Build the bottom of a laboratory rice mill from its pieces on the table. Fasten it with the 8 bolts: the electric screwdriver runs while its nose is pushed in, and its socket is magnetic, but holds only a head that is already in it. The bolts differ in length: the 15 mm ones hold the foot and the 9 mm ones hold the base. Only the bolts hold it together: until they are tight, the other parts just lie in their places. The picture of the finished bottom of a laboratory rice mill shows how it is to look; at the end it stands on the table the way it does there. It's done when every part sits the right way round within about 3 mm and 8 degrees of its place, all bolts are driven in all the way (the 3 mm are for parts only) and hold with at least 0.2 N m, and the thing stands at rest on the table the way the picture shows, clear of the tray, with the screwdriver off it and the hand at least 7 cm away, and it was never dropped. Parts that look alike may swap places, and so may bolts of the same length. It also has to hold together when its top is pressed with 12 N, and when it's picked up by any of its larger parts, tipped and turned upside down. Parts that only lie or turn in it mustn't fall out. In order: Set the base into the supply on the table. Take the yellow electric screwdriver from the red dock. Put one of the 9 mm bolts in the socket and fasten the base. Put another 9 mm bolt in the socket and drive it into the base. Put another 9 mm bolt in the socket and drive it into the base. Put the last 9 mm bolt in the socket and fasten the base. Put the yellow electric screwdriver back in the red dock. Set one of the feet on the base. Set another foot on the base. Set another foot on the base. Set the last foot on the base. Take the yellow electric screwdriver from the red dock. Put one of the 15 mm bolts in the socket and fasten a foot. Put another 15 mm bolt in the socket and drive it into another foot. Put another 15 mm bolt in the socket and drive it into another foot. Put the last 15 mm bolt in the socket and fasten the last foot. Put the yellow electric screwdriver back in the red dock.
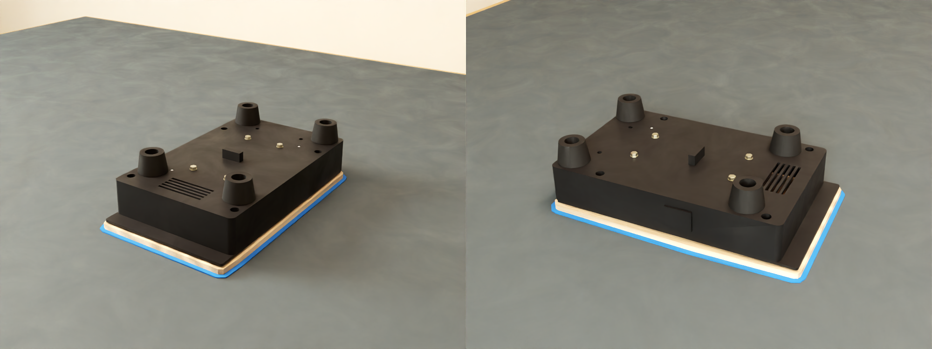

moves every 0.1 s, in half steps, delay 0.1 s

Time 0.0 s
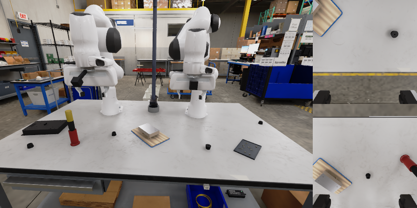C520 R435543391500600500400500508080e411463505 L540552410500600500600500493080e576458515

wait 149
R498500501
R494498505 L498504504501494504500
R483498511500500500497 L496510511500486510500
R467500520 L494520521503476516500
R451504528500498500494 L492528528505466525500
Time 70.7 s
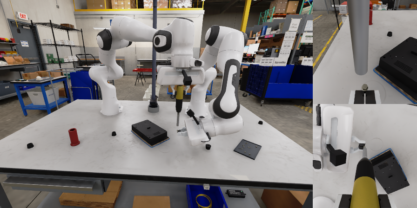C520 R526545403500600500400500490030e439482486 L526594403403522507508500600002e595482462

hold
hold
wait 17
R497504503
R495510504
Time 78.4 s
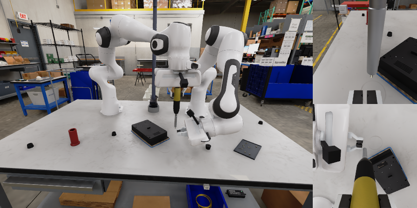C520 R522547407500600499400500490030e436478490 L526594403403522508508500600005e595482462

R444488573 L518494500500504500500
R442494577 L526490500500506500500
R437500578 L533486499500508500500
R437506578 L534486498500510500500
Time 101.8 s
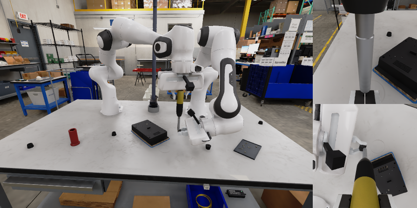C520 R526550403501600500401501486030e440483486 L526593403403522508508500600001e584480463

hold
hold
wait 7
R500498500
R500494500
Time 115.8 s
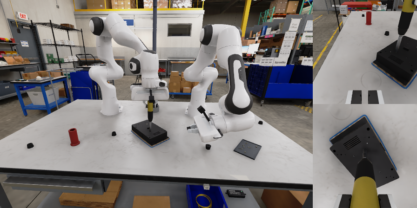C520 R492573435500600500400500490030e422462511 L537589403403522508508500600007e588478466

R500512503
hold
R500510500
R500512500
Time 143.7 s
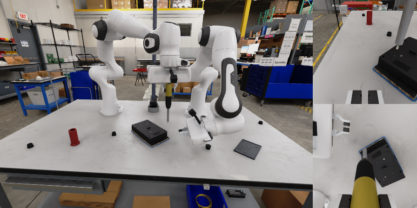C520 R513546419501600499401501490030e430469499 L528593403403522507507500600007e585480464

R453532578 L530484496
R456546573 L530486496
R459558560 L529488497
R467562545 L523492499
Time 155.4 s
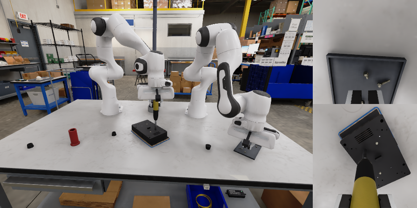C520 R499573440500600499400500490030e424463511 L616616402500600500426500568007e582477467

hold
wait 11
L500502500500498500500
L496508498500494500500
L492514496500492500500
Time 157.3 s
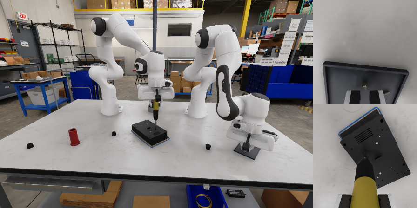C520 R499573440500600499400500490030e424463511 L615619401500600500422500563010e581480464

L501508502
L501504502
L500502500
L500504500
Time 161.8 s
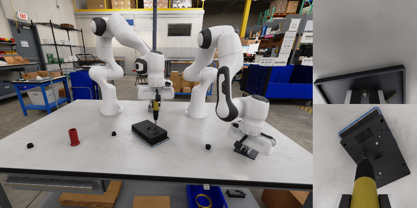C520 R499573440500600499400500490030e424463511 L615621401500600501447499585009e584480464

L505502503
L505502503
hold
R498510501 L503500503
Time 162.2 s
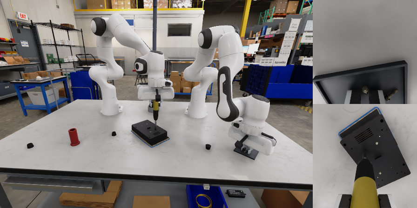C520 R499573440500600499400500490030e424463511 L616621402500600501447499585009e585480464

L501500502
hold
hold
hold
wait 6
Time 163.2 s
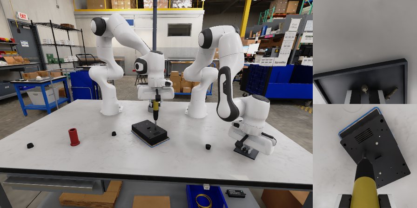C520 R499573440500600499400500490030e424463511 L616621402500600501447499585009e585480464

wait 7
L500500500500494500500
L498500501500480500500
L498502504500474500500
L498502504
hold
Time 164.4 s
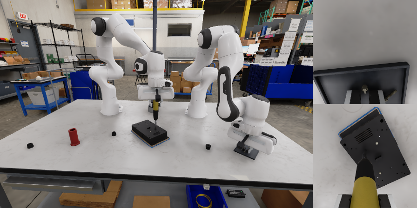C520 R499573440500600499400500490030e424463511 L616621402500600500438499578009e584480464

hold
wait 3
L500500500500498500490
hold
hold
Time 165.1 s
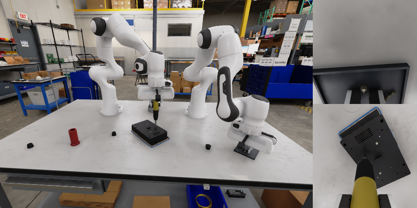C520 R499573440500600499400500490030e424463511 L616621403500600500436499577009e584480464

hold
hold
hold
hold
hold
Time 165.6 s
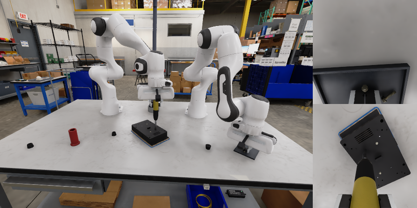C520 R499573440500600499400500490030e424463511 L616621403500600500436499577002e584480464

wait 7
R498508501 L500496500
R498504501 L500490500498502501500
R498496501 L497476500499504506500
R500484500 L492464499500506510500
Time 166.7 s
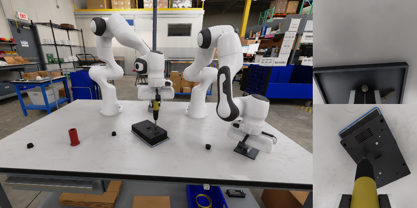C520 R499573440500600499400500490030e424463511 L616620403499600500437500577002e584480464

R505466493 L482448497501510517500
R510444487 L469440497500514526500
R515430472 L452434496498518533500
R521428457 L434436495498520538500
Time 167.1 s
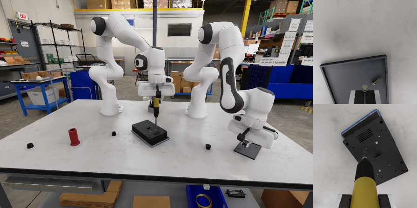C520 R500566439500600499400500490030e423462513 L612611402488599501443492582002e587473472

R528430443 L417442497499522543500
R534436435 L403452500497522544500
R542448426 L395460499493522545500
R550458417 L391468497491520546500
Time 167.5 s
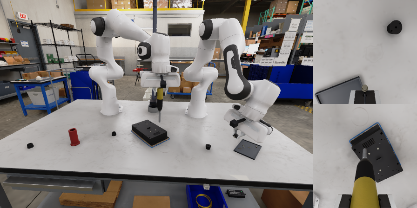C520 R506552428500600500400500490030e425464508 L595599402461592503460480590002e589468480

R559472417 L389476498491520546500
R564482424 L386482501489520546500
R561490436 L389486504487518544500
R550494448 L392488504486516546500
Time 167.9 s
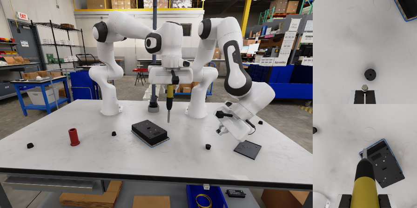C520 R517546411499600500400499490030e433473494 L572593402435576505481478596002e588468480

R535498463 L389492504486514546500
R525500480 L388498502484512547500
R514500491 L390504503483512545500
R506498498 L398506499483510542500
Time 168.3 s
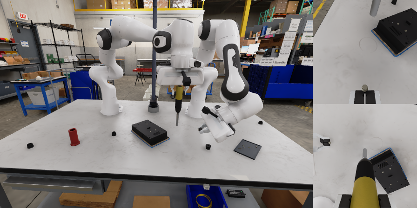C520 R525545403500600500400500490030e439482486 L549591403415552506498485599002e588471474

L411510499487506537500
L426514499488504533500
L449512501491502523500
L467508501494500515500
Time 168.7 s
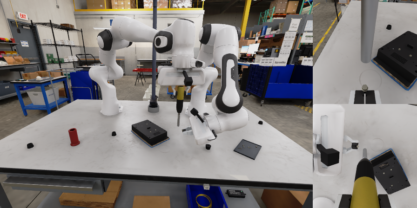C520 R526545403500600499400500490030e440483486 L530593403404529508507497600002e587479465

L484504500
L494504499500500503500
hold
L500500500
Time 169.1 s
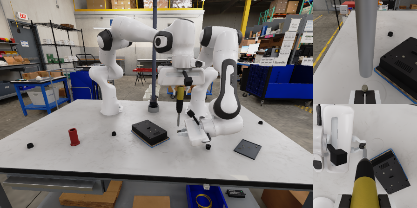C520 R526545403500600499400500490030e440483486 L526594403403522507507500600002e587481462

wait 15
R500502500
R500508497
R499514496
R497518497
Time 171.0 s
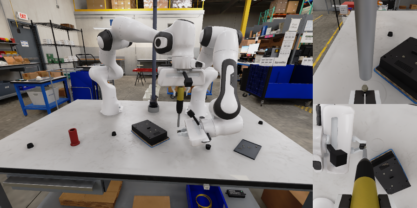C520 R526546402500600499400500490030e440483486 L526594403403522507507500600002e587481462

R500520500
R500516500
R500510500
R500506500
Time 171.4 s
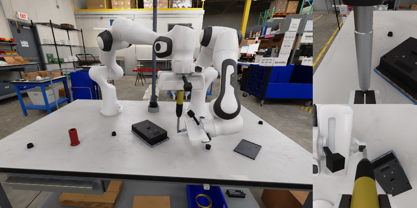C520 R526550402500600500400500490030e440484485 L526594403403522507507500600002e587481462

R501506502
R501504502
R501502502500488500500
R500502503500452500500
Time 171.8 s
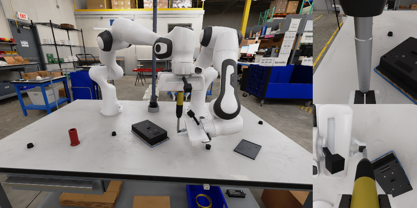C520 R526551402500600499401500490030e440484485 L526594403403522507507500600002e587482462

R500502503500416500500
R501500502499402498500
R501500502502402499500
R500500500502404499500
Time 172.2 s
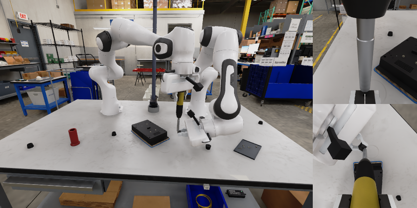C520 R526551403499600499424499435030e439484484 L526594403403522507507500600001e587482462

R500500503502404499500
R500498503502402499500
R500500500502414499500
R500502500503452497500
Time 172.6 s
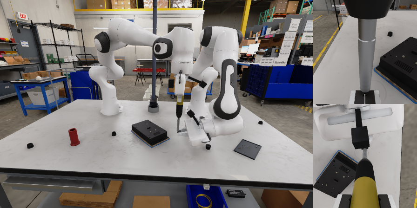C520 R526551403500600498486498401030e436484482 L526594403403522507507500600001e587481462

R500502500503498497500
R503502500502548499500
R503502500502582499500
R502500499502598499500
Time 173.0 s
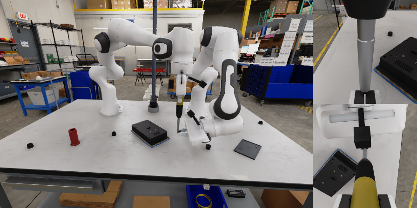C520 R526552403500600499476499403030e436484482 L526594403403522507507500600002e587482462

R500498497500600497500
R502498499500598497500
R500498500499596498500
R500498500500598500500
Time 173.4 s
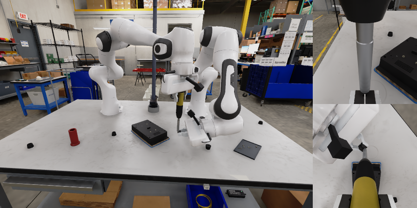C520 R526552402500600499417500444030e439484484 L526594403403522507507500600002e587482462

R500500497500586500500
R500502497500550500500
R502502499
hold
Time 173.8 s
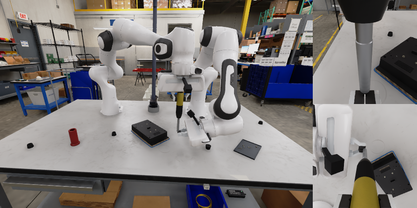C520 R526552402499600500400499491030e441484485 L526594403403522507507500600002e587482462

hold
hold
R500500500499500498500
hold
hold
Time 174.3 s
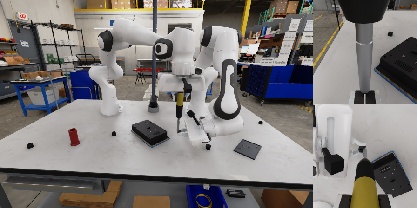C520 R526552402500600499400500490030e441484485 L526594403403522507507500600002e587482462

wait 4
L498498501500500500514
L498498501500500500507
hold
hold
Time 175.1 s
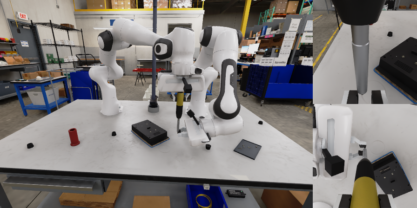C520 R526552403500600499400500490030e441484485 L526594403403522507507500600010e587481463

L500500500500500500497
hold
R500494500 L500500500500500500503
R498486501
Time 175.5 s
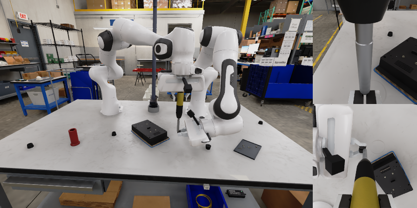C520 R526552402500600499400500490030e441484485 L526594403403522507507500600003e587481462

R495478507
R482474515
R468476527 L503500500
R449478539 L506496501
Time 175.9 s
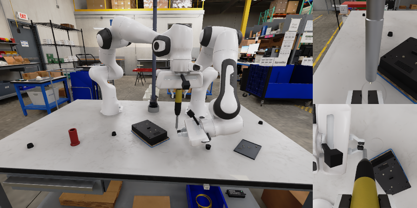C520 R524548405500600499400500490030e439481487 L526594403403522507507500600007e587481462

R437482555 L511494501
R427488566 L518490500
R427492571 L526490500
R426498574 L530486499
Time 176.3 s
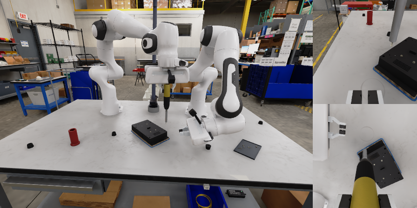C520 R510546417501600499400500490030e429469499 L529592403403522507507500600007e588481463

R428502576 L533486499
R432510575 L532486497
R436516574 L526488500
R438526572 L516492500
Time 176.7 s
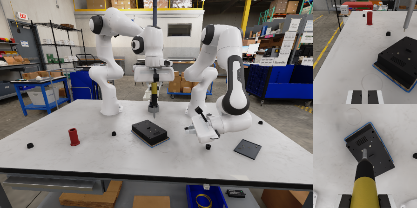C520 R496547432501600499400501490030e420460517 L535590402403522507507500600007e590479465

R438532572 L512496498
R444544567 L506498498
R452552558
R460558543 L500500500
